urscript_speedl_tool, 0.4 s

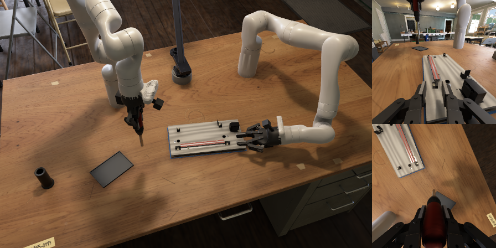R -165 831 700, 0 100 0, -23 0 -97, 32. L 229 1049 782, -97 23 5, 5 0 100, 30. Camera 1109, 0 77 63, 100 0 0

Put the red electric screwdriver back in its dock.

speedl(in_tool([-0.178, 0.099, -0.014, -0.01, 0.00, 0.72]), a=5) # right
rq_move(254) # right
speedl(in_tool([0.000, 0.000, 0.000, 0.00, 0.00, 0.00]), a=5) # left
rq_move(164) # left
